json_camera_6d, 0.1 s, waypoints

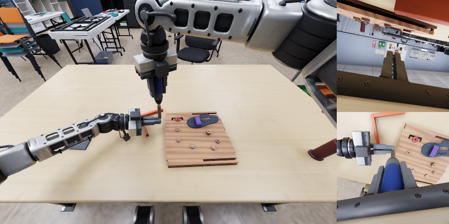R -35 -71 405, -1 67 74, 86 -37 34, 32. L -45 36 519, 96 -3 29, -23 -71 67, 4. Base. Head 0 47. Camera 1249, 0 -68 -73
{"right": {"position": [-0.035, -0.071, 0.405], "rotation": [-0.502, -0.645, 0.576, 0.865, -0.365, 0.345], "gripper": 0.032}, "left": {"position": [-0.045, 0.036, 0.519], "rotation": [-0.186, 0.707, 0.682, -0.227, -0.707, 0.670], "gripper": 0.004}, "base": [0.000, 0.000, 0.000], "head": [0.000, 0.819]}

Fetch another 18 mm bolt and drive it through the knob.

{"right": {"position": [-0.035, -0.066, 0.411], "rotation": [-0.502, -0.645, 0.576, 0.865, -0.366, 0.345], "gripper": 0.021}, "left": {"position": [-0.045, 0.036, 0.518], "rotation": [-0.180, 0.713, 0.678, -0.229, -0.701, 0.676], "gripper": 0.000}, "base": [0.000, 0.000, 0.000], "head": [0.004, 0.819]}
